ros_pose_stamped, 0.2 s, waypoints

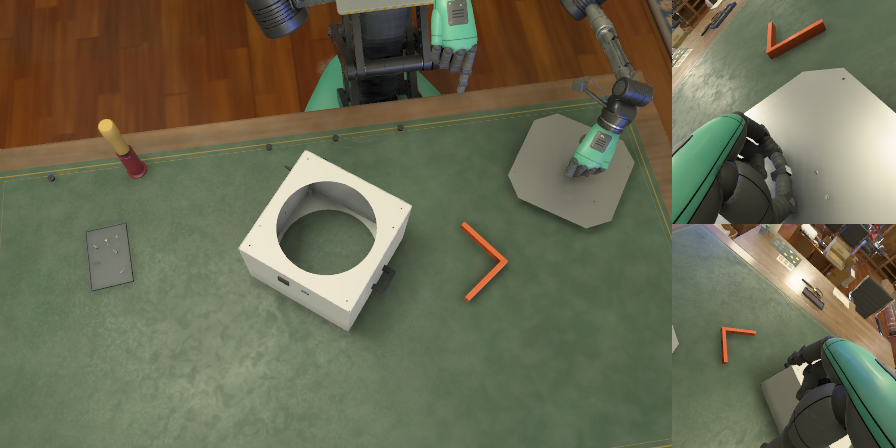R 467 15 383, 0 0 -100, 100 0 0, 72, tips 15 -12 123, 16 105 124, 6 43 75, -10 40 66, -21 39 60. L 558 341 36, -3 -5 -100, -80 59 0, 0, tips 17 -38 106, 19 -57 108, 6 -45 63, -10 -43 56, -21 -41 51. Base. Camera 1100 -295 1296, -36 5 -93, 14 99 0
right_pose: {position: {x: 0.4669, y: 0.0154, z: 0.3832}, orientation: {x: -0.708, y: -0.706, z: 0.001, w: 0.000}}
right_gripper: {position: 0.0718}
right_thumb: {thumb_x: 0.0151, thumb_y: -0.0123, thumb_z: 0.1230}
right_index: {index_x: 0.0156, index_y: 0.1055, index_z: 0.1238}
right_middle: {middle_x: 0.0063, middle_y: 0.0434, middle_z: 0.0747}
right_ring: {ring_x: -0.0101, ring_y: 0.0399, ring_z: 0.0659}
right_little: {little_x: -0.0211, little_y: 0.0393, little_z: 0.0599}
left_pose: {position: {x: 0.5583, y: 0.3407, z: 0.0363}, orientation: {x: 0.450, y: -0.892, z: 0.013, w: 0.024}}
left_gripper: {position: 0.0000}
left_thumb: {thumb_x: 0.0166, thumb_y: -0.0379, thumb_z: 0.1060}
left_index: {index_x: 0.0185, index_y: -0.0565, index_z: 0.1079}
left_middle: {middle_x: 0.0062, middle_y: -0.0454, middle_z: 0.0629}
left_ring: {ring_x: -0.0099, ring_y: -0.0428, ring_z: 0.0563}
left_little: {little_x: -0.0215, little_y: -0.0414, little_z: 0.0514}
base: {forward: 0.0000, left: 0.0000, turn_left: 0.000}

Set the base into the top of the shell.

right_pose: {position: {x: 0.4668, y: 0.0154, z: 0.3830}, orientation: {x: -0.708, y: -0.706, z: 0.001, w: 0.000}}
right_thumb: {thumb_x: 0.0149, thumb_y: -0.0119, thumb_z: 0.1231}
right_index: {index_x: 0.0157, index_y: 0.1057, index_z: 0.1242}
right_middle: {middle_x: 0.0063, middle_y: 0.0434, middle_z: 0.0746}
right_ring: {ring_x: -0.0102, ring_y: 0.0401, ring_z: 0.0665}
right_little: {little_x: -0.0207, little_y: 0.0393, little_z: 0.0597}
left_pose: {position: {x: 0.5446, y: 0.3056, z: 0.0384}, orientation: {x: 0.375, y: -0.927, z: 0.013, w: 0.027}}
left_thumb: {thumb_x: 0.0203, thumb_y: -0.0550, thumb_z: 0.0952}
left_index: {index_x: 0.0223, index_y: -0.0405, index_z: 0.0960}
left_middle: {middle_x: 0.0062, middle_y: -0.0454, middle_z: 0.0628}
left_ring: {ring_x: -0.0100, ring_y: -0.0431, ring_z: 0.0560}
left_little: {little_x: -0.0211, little_y: -0.0413, little_z: 0.0514}
